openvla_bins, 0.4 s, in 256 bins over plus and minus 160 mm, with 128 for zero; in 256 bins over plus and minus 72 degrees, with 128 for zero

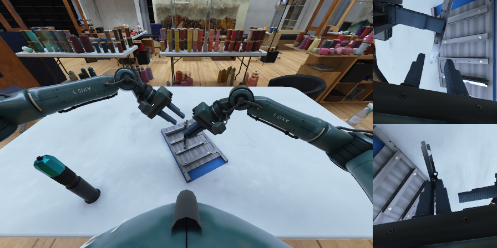R 8 34 453, -69 52 50, -72 -52 -46, 5. L -34 -22 472, 70 53 48, -71 52 48, 34. Base. Head 0 42. Camera 483, 0 -74 -67

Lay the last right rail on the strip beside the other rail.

117 121 144 113 154 128 0 99 123 118 128 124 132 78 128 128 128 128 128
